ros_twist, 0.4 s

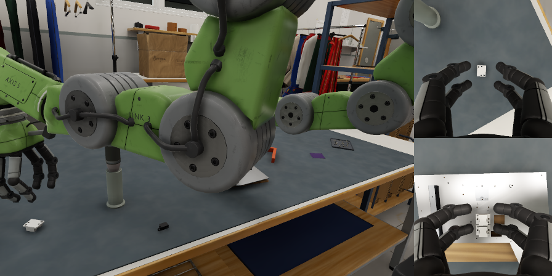R 583 -173 68, -4 -30 -95, -99 15 -1, 31, tips 18 -23 131, 18 23 131, -18 24 130, -18 -24 131. L 483 421 105, -11 -13 -99, -79 61 1, 40, tips 18 28 147, 18 -28 147, -18 -27 147, -18 28 146. Base. Camera -124 363 404, 81 -50 -31, -50 -86 6

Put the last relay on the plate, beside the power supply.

right_twist: {linear: {x: 0.000, y: 0.000, z: 0.000}, angular: {x: 0.00, y: 0.00, z: 0.00}}
right_gripper: {position: 0.031}
right_thumb: {thumb_x: 0.000, thumb_y: 0.000, thumb_z: 0.000}
right_index: {index_x: 0.000, index_y: 0.000, index_z: 0.000}
right_middle: {middle_x: 0.000, middle_y: 0.000, middle_z: 0.000}
right_ring: {ring_x: 0.000, ring_y: 0.000, ring_z: 0.000}
left_twist: {linear: {x: 0.008, y: -0.006, z: -0.113}, angular: {x: -0.01, y: 0.01, z: -0.05}}
left_gripper: {position: 0.040}
left_thumb: {thumb_x: 0.000, thumb_y: 0.000, thumb_z: 0.000}
left_index: {index_x: 0.000, index_y: 0.000, index_z: 0.000}
left_middle: {middle_x: 0.000, middle_y: 0.000, middle_z: 0.000}
left_ring: {ring_x: 0.000, ring_y: 0.000, ring_z: 0.000}
cmd_vel: {linear: {x: 0.000, y: 0.000}, angular: {z: 0.000}}
